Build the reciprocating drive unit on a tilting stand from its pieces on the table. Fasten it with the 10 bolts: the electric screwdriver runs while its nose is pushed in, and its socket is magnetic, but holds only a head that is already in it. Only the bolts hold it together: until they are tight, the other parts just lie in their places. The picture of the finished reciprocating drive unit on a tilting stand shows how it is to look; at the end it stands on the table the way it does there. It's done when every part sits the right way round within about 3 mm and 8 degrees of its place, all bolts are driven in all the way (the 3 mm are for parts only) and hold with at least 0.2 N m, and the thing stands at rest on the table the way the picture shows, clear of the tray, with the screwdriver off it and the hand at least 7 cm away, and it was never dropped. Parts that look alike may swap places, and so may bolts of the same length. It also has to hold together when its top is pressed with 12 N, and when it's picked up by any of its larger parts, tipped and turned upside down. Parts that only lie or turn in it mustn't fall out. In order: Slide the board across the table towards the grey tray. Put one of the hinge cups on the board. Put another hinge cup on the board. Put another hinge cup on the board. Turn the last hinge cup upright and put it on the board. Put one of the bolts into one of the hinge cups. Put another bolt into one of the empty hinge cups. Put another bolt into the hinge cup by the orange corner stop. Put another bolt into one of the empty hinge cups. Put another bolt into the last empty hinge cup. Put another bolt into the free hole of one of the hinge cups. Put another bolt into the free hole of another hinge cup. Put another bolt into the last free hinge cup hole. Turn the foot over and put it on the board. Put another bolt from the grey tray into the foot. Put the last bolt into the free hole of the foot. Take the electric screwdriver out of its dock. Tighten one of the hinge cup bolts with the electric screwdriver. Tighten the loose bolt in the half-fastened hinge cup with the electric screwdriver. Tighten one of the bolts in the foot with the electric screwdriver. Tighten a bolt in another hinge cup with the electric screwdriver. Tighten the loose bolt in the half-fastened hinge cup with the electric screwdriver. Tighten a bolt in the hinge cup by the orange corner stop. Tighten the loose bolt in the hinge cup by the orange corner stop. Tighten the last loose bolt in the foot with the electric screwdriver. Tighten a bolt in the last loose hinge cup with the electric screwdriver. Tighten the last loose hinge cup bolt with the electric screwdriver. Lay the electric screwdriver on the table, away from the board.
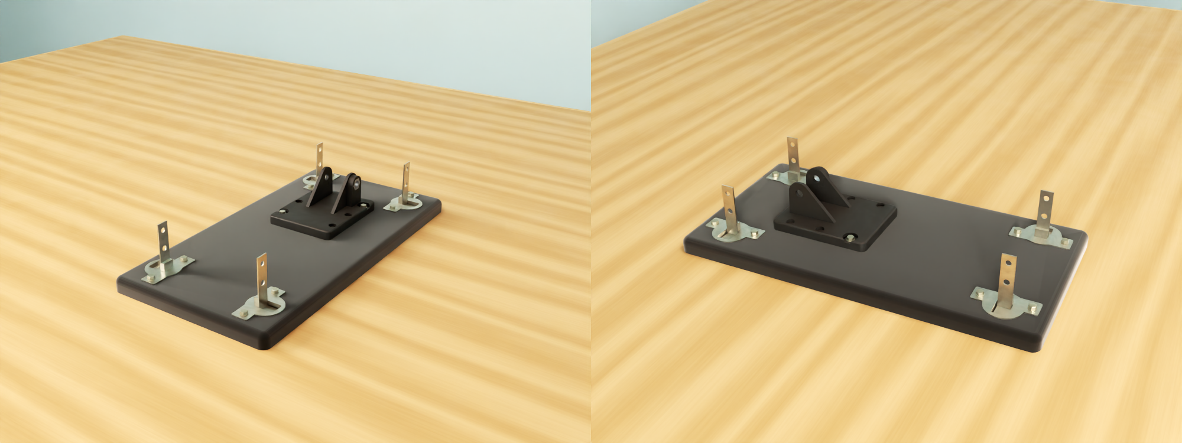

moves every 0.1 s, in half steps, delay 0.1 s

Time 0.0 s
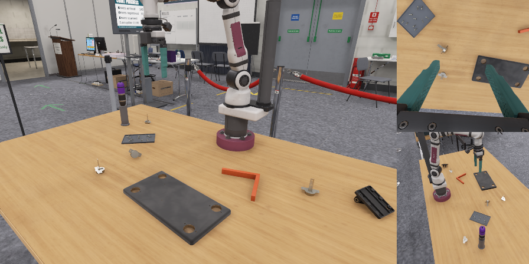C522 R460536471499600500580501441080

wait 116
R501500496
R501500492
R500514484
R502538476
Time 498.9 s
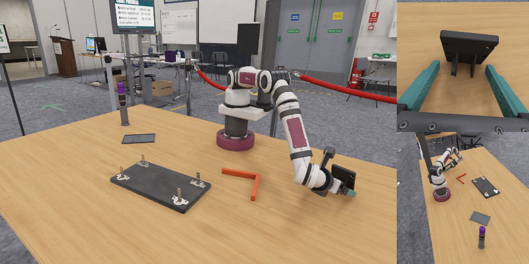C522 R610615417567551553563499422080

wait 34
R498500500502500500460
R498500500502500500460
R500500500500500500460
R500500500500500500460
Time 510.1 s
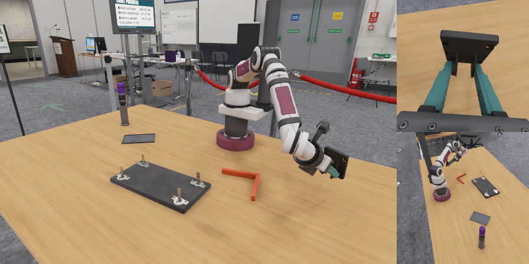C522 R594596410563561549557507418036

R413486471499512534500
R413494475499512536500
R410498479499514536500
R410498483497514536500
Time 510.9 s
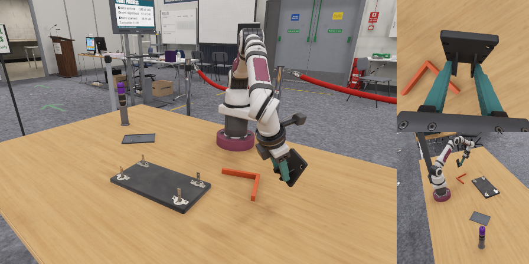C522 R555593402534587537530527409036

R409502499499514536500
R407502500499514536500
R407504502499512536500
R406502506499512536500
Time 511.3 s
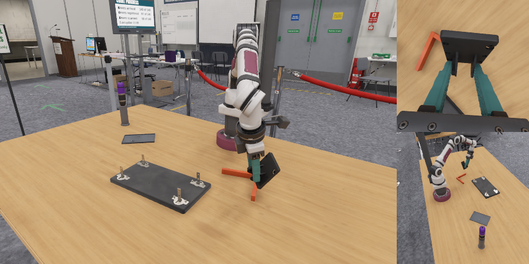C522 R536593402515593533513531406036

R407502511499514536500
R407500515499514536500
R407498517499514536500
R408496519499514536500
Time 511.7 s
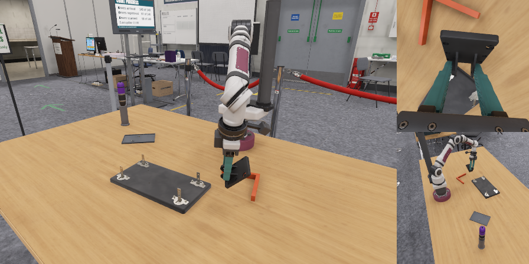C522 R516593405495595531495531405036

R410498521499512536500
R409496525499512536500
R411496527499514536500
R412496532499514536500
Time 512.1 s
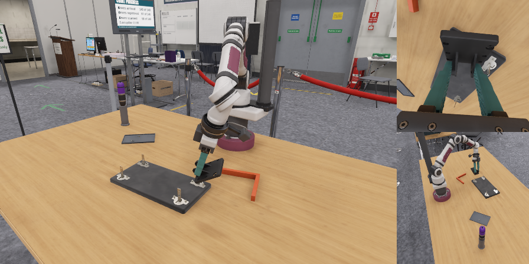C522 R497592410474591532478527406036

R414496536499514536500
R416498538499514536500
R418500538499514536500
R415504540499514536500
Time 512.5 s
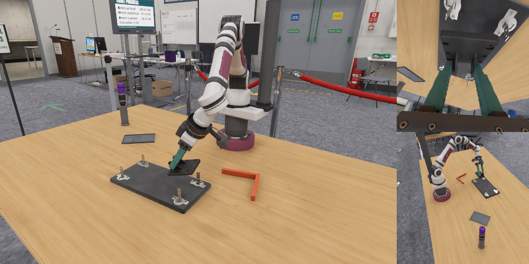C522 R479591418455583535463518409036

R415508544499512534500
R414516552499512532500
R417522559498510528500
R431534555499506520500
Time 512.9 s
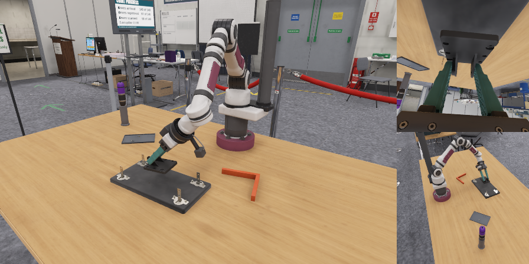C522 R461594428441571539451507413036

R449548543500504512500
R470552526501502508500
R486548510
R495532503
